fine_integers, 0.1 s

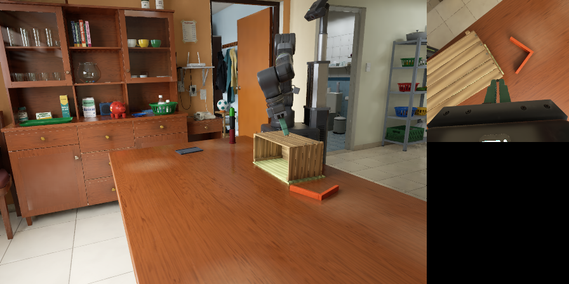R 252 621 980, -34 3 -94, 22 97 -5, 6. Base. Camera 626 1699 1210, -7 -97 -23, -100 8 -3
25171,62128,97975,-3189,-27790,126,601,0,0,0

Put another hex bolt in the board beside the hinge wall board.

23984,62159,98496,-1581,-27932,244,3,-8,6,0
